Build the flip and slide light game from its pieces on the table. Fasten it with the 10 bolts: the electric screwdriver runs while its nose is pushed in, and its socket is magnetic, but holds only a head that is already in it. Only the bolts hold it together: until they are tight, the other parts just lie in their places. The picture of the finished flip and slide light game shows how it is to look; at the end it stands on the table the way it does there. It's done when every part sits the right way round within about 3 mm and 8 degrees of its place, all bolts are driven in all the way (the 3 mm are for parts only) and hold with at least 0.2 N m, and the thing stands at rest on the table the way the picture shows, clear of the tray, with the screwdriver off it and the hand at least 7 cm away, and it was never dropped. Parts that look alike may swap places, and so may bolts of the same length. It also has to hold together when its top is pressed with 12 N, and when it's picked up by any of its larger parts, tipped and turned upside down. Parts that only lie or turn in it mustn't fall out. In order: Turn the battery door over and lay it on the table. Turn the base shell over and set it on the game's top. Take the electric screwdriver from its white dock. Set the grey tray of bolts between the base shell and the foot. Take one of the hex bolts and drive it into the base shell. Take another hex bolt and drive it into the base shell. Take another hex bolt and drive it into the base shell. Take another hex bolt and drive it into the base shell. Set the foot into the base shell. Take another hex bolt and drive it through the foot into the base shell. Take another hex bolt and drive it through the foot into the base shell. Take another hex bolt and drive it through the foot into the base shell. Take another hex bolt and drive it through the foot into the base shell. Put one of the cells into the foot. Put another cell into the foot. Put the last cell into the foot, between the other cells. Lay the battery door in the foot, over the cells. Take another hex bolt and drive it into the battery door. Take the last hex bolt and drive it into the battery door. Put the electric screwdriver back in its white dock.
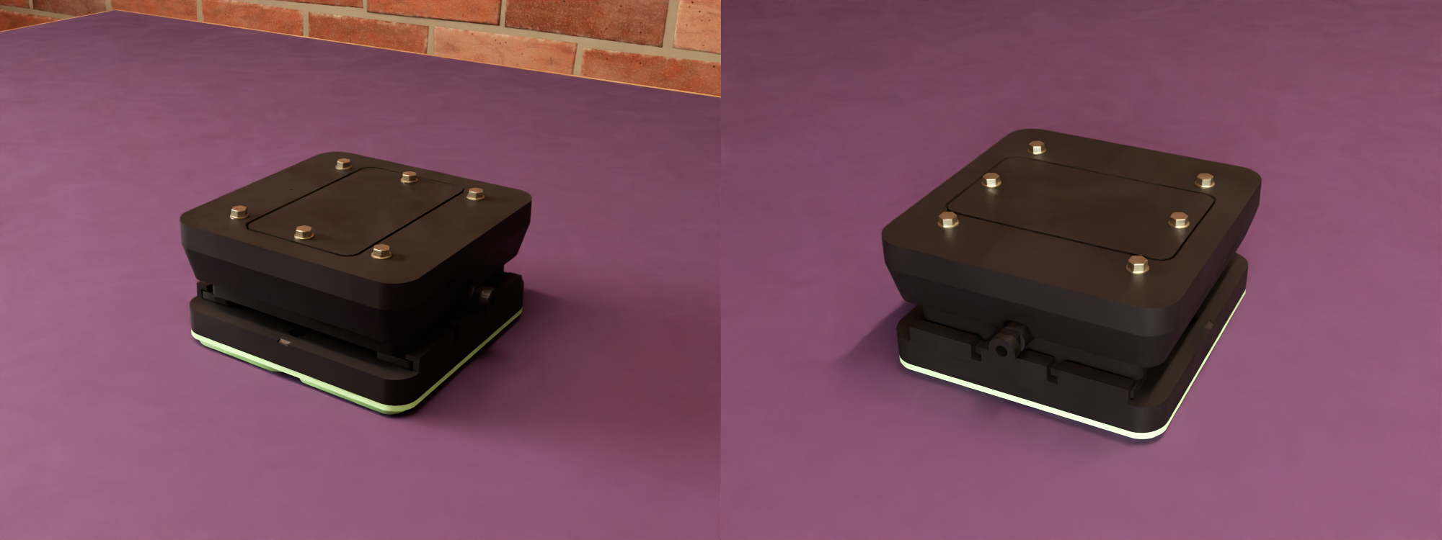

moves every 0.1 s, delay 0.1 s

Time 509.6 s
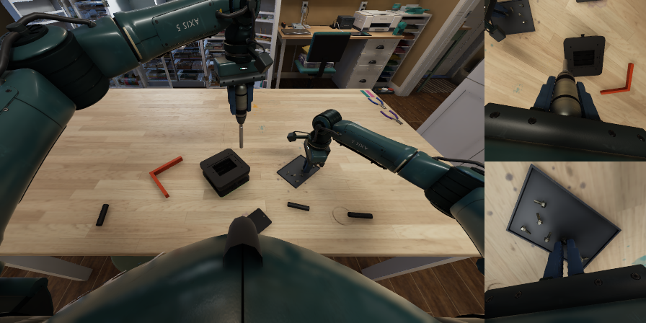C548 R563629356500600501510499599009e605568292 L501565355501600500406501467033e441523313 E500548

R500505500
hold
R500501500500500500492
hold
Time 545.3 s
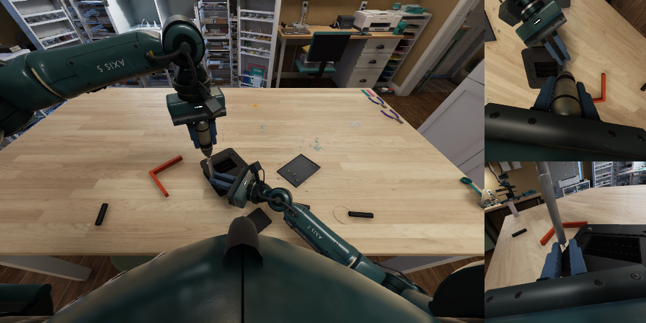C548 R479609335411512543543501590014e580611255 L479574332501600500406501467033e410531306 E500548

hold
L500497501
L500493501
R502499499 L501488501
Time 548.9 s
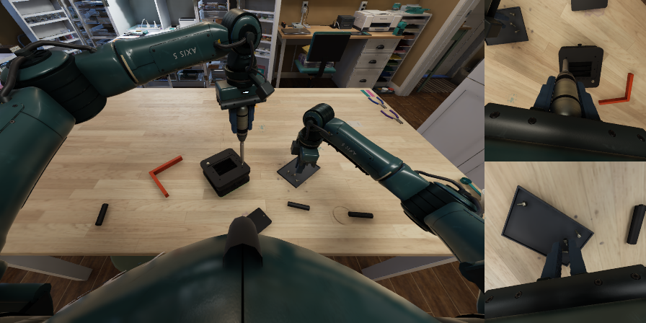C548 R554621347500600499488499401013e599579290 L502574346501600501406501467033e436530314 E500548

hold
hold
hold
hold
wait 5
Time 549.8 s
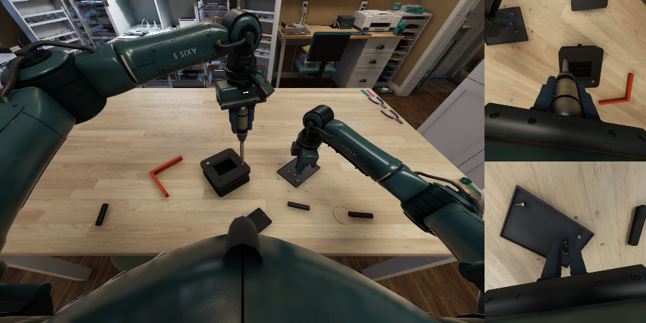C548 R554622347500600499488499401013e599579290 L502574346501600501406501467033e436530314 E500548

hold
hold
hold
hold
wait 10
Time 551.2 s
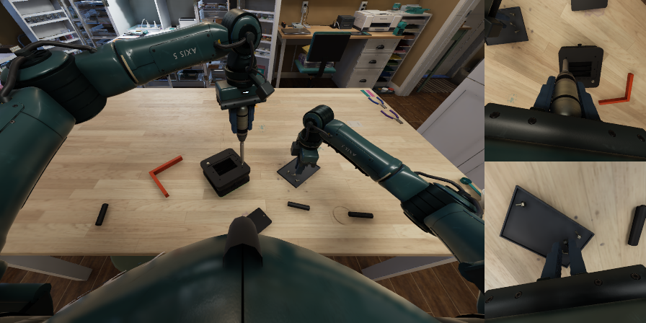C548 R554622347500600499488499401013e599579290 L502574346501600501406501467033e436530314 E500548

hold
hold
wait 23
R500501500 L500500499
R499503500 L500501498
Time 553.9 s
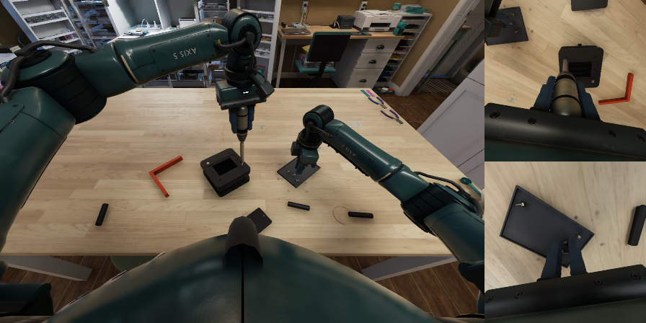C548 R554622347500600499488499401013e599579290 L502574346501600501406501467033e436530314 E500548

R498507500 L500502498
R498510500500499500500 L501504497
R498512500 L501505497
R499512500 L500505498
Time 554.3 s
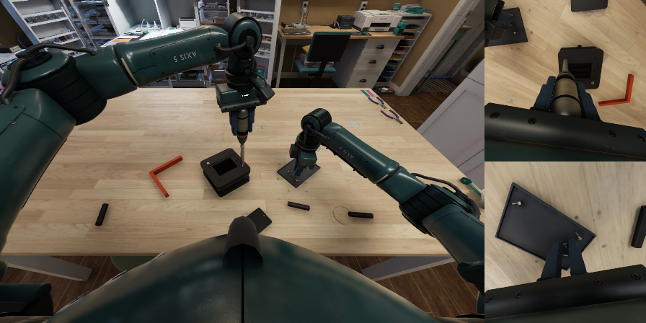C548 R554625347500600499489499401013e598580290 L502576345501600501406501467033e435530314 E500548

R499510501 L499503499
R500508501500500500487 L499502500
R500505500
R500504500 L500503500
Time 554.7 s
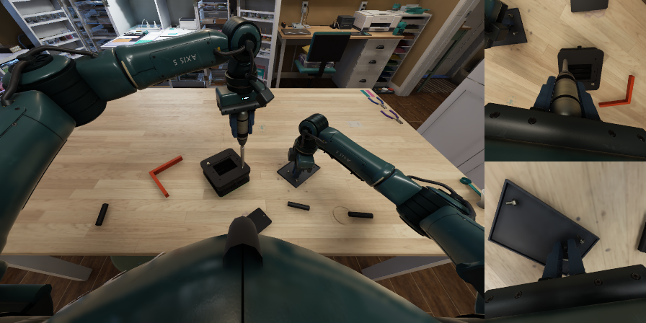C548 R554629348500600499489499401009e597581289 L502577345501600501406501467033e435531314 E500548

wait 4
R501502500
R501500500
R502498499
R504495499
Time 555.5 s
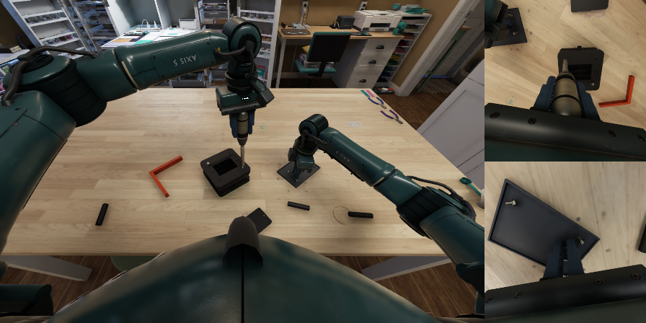C548 R554629348500600499489499401008e598581289 L502577345501600501406501467033e435531314 E500548

R506495499
R507499500500501500500 L500502500
R506504500
R504506500
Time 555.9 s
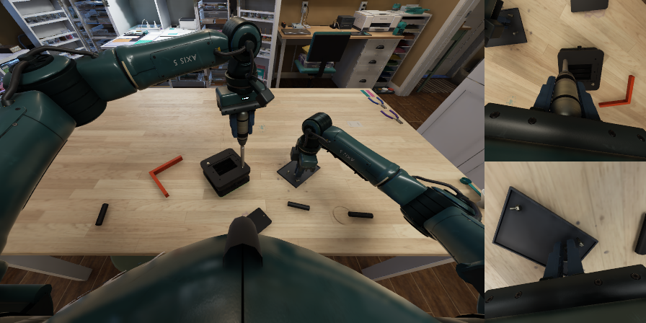C548 R556628347500600499489499401008e599580289 L502577345501600501406501467033e435531314 E500548

R502505500
R501504500500500500514
R501504500500500500506
hold
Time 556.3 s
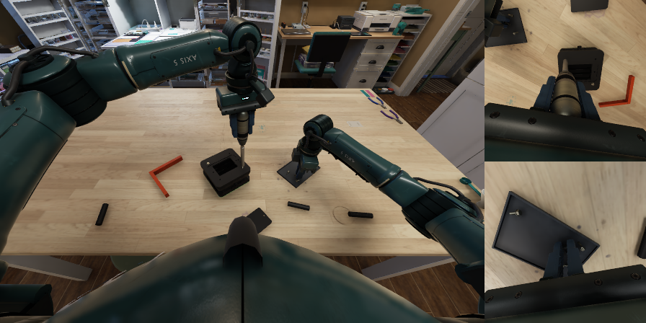C548 R557629347500600499488499401010e600581288 L502577345501600501406501467033e435531314 E500548

hold
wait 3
R499499500
R499498500
R498496501
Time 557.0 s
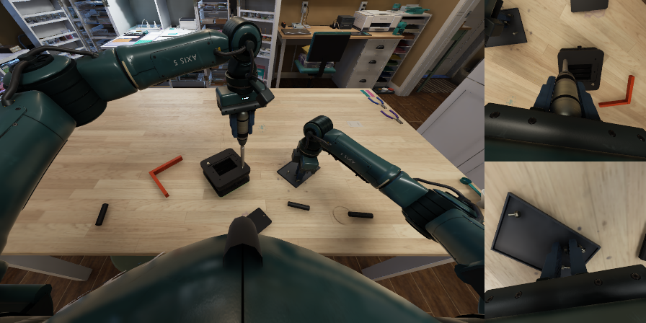C548 R557630347500600499488499401014e600581288 L502577345501600501406501467033e435531314 E500548

R497493501
R495489501
R493487501
R492489501
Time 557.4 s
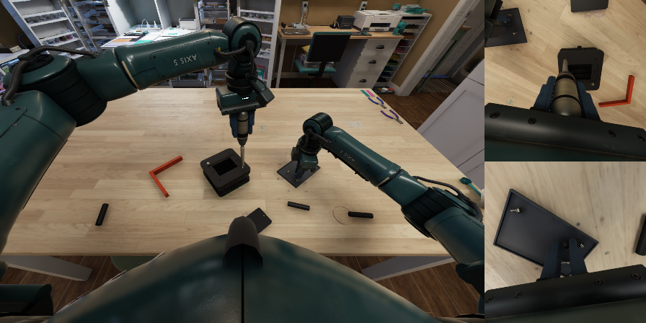C548 R555627347500600499488499401014e599580289 L502577345501600501406501467033e435531314 E500548

R493494501
R495497500
R498499500
hold
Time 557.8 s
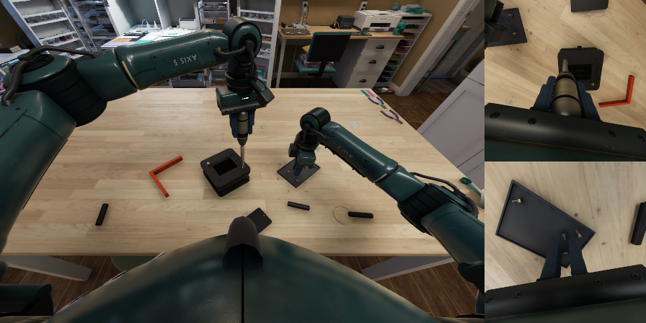C548 R553624348500600499488499401014e598580290 L502577345501600501406501467033e435531314 E500548

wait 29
R500502500
R500504500500500500495
R500507500
R500510500
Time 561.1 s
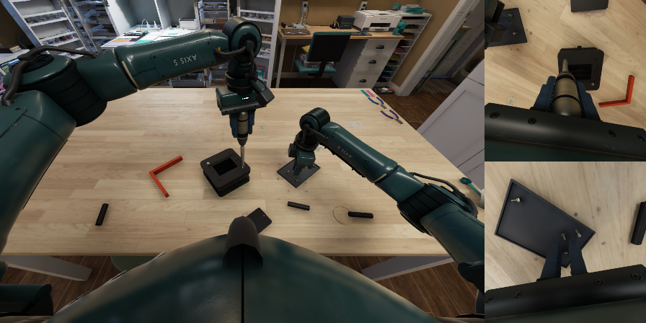C548 R553624348500600499488499401010e598580290 L502577345501600501406501467033e435531314 E500548

R500512500
R500511500
R500509500
R500507500
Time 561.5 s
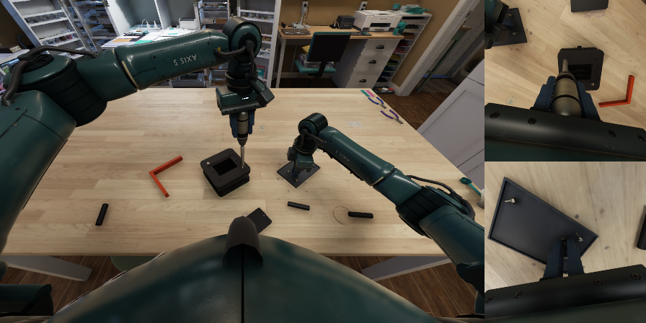C548 R553629348500600499488499401009e597581290 L502577345501600501406501467033e435531314 E500548

R500505500
hold
R500503500500500500492
hold
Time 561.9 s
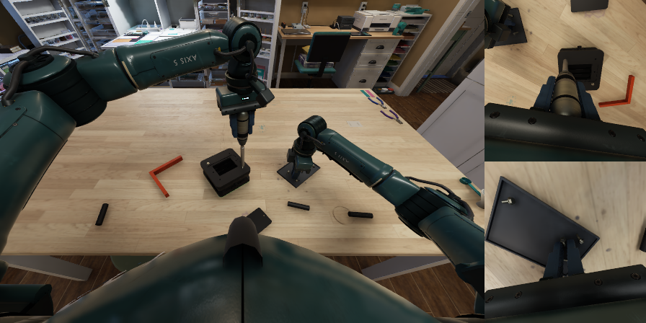C548 R553630348500600499488499401009e597582289 L502577345501600501406501467033e435531314 E500548

hold
hold
hold
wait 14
R500502501500500500509
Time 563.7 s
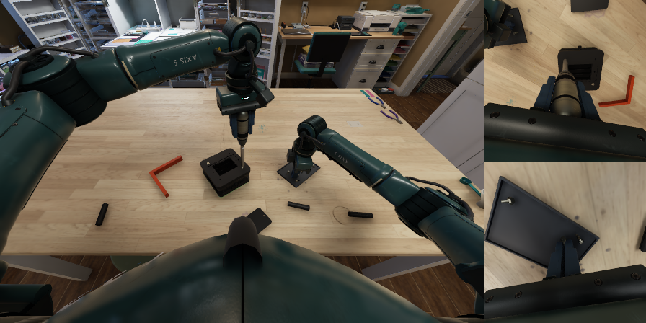C548 R553630348500600499488499401003e597582289 L502577345501600501406501467033e435531314 E500548

R500498501
R500491501
R500482501500498501509
R498477501501495503500
